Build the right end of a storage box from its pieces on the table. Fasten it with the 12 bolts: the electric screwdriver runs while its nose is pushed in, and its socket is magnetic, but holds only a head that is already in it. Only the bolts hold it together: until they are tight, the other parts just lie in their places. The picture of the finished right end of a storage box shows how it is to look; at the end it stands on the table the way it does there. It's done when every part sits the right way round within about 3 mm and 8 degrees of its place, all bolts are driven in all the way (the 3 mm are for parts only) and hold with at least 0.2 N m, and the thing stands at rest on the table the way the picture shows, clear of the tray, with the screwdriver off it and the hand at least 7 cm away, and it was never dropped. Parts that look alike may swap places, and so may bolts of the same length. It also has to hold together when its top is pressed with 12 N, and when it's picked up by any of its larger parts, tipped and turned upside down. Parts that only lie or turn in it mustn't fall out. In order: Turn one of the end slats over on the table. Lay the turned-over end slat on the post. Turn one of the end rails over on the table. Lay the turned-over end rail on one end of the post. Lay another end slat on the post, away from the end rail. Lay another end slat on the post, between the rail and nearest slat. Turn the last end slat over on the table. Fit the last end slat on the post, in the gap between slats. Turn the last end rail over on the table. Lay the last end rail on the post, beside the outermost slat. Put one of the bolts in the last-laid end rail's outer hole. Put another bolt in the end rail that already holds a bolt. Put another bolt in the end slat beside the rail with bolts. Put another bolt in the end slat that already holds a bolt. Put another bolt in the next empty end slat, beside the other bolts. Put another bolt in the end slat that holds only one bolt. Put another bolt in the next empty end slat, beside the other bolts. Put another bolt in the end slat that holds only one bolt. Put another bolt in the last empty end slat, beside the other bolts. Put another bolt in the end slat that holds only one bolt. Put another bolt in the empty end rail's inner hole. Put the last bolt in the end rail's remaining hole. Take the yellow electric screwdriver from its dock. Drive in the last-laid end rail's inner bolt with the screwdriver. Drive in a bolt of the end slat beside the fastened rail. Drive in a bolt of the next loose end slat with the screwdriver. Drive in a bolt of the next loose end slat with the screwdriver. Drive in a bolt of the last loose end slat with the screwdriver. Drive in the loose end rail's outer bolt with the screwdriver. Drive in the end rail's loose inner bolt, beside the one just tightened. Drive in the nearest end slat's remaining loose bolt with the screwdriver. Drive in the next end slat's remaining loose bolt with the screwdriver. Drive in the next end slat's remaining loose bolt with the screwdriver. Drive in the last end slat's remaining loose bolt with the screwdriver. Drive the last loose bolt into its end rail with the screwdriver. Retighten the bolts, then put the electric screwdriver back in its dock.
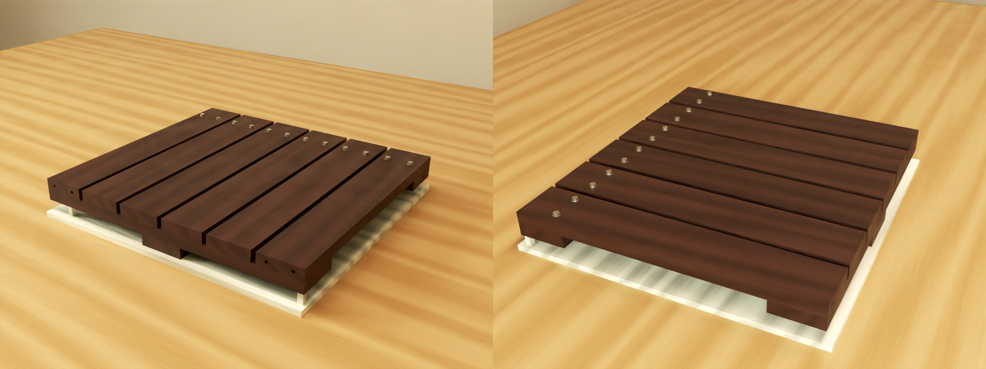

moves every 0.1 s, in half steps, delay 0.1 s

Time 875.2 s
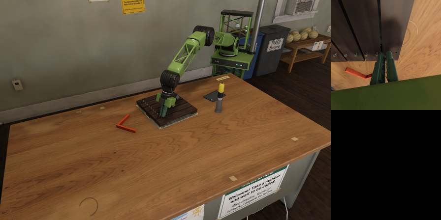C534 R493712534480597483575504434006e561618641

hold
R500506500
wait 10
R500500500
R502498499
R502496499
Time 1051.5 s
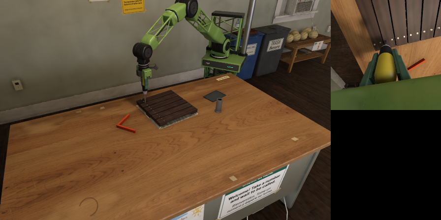C534 R465685577500600502556502417033e531576659

hold
hold
R499512498
hold
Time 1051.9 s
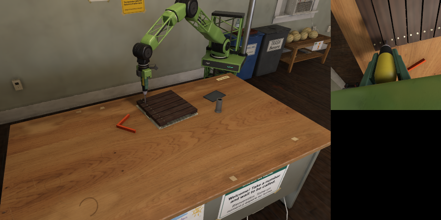C534 R465685577500600502556502417033e531576659

hold
hold
hold
hold
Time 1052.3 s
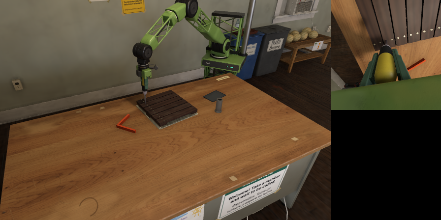C534 R464685577500600501556501417033e531576659

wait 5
R500510497
R500502497
R500496500
R500494500
R499496498
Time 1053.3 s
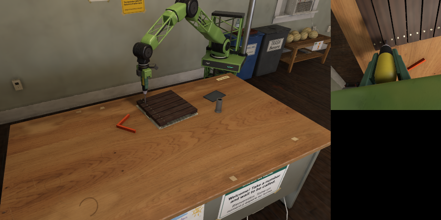C534 R465684577499600502556502417033e531576659

R500496497
hold
hold
hold
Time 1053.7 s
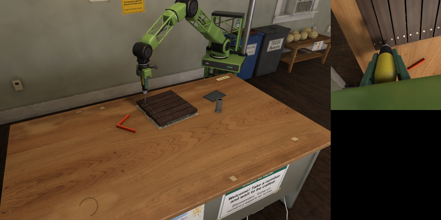C534 R465684577499600502556502417033e531576659

hold
hold
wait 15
R498486501
R498470504
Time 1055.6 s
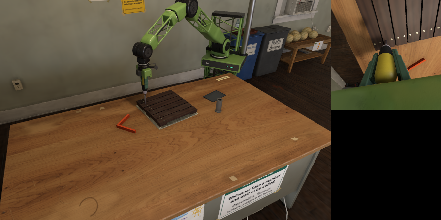C534 R465684577500600502556502417033e531576659

R486468522
R469482546
R464498553
R473506541
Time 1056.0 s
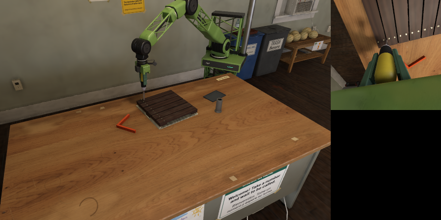C534 R461679582499600501556501417033e530572664

R486510522
R494510509
R500508500
R502508499
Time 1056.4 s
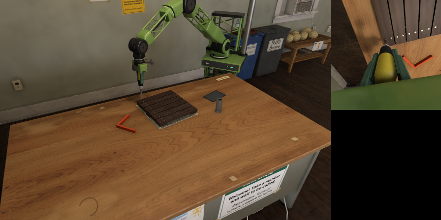C534 R457681588500600501556501417033e528571667

hold
R500504500
hold
hold
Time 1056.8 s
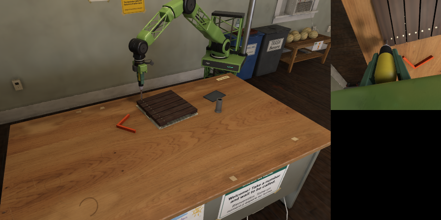C534 R457682588500600501556501417033e528572666

hold
hold
R500506500
R500508500
R500510500
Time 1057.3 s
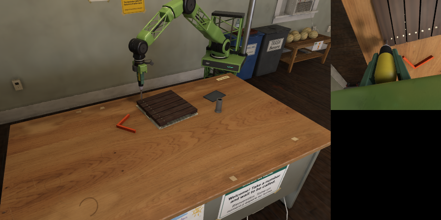C534 R457682588500600501556501417033e528572666

hold
R502510499
hold
hold
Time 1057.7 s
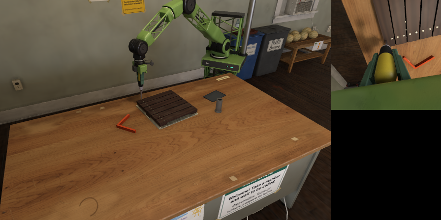C534 R457682588499600502556502417033e528572666

R499508498
R499510498
hold
hold
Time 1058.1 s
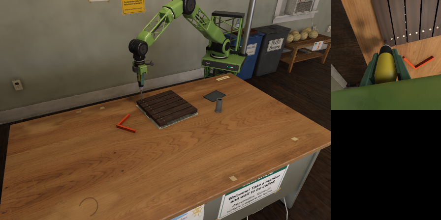C534 R457683588500600502556502417033e527573666

hold
hold
hold
hold
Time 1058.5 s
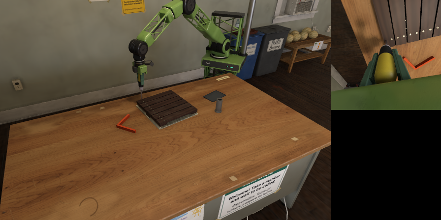C534 R457683588500600502556502417033e527573666

R500508500
R502510499
hold
R499510498
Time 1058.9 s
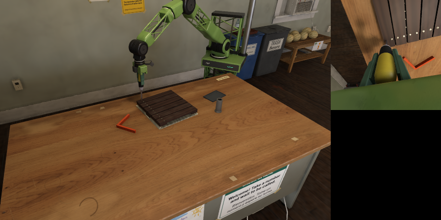C534 R457683588499600502556502417033e527572666

R499512498
hold
hold
R502510499
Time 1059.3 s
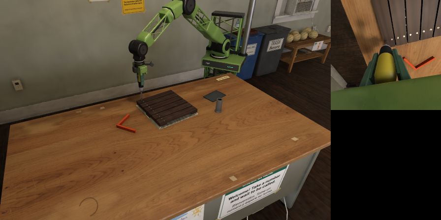C534 R457684588500600502556502417033e527573666

hold
R499512498
hold
hold
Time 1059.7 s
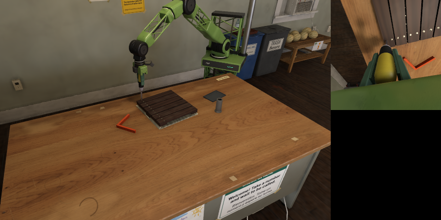C534 R457684588500600502556502417033e527573666

hold
hold
hold
hold
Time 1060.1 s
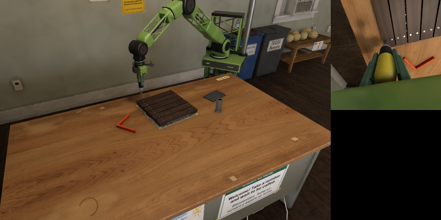C534 R457684588500600502556502417033e527573666

R502510499
hold
hold
R499512498
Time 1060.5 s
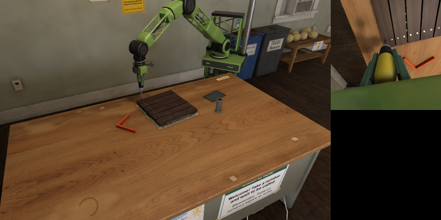C534 R457684588500600502556502417033e527573666

hold
hold
hold
hold
